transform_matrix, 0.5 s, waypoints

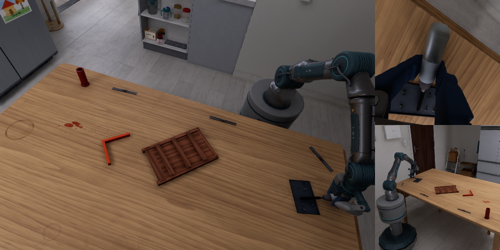R 613 273 37, 0 25 -97, 97 24 6, 29. Base. Camera 1111 -303 887, -60 -13 -79, -32 94 9
matrix: -0.252 0.968 0.001 0.613 0.937 0.244 0.249 0.273 0.241 0.064 -0.968 0.037; gripper: 0.029
base: 0.000 0.000 0.000

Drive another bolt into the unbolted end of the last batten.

matrix: -0.252 0.968 -0.001 0.614 0.937 0.244 0.248 0.264 0.240 0.062 -0.969 0.037; gripper: 0.000
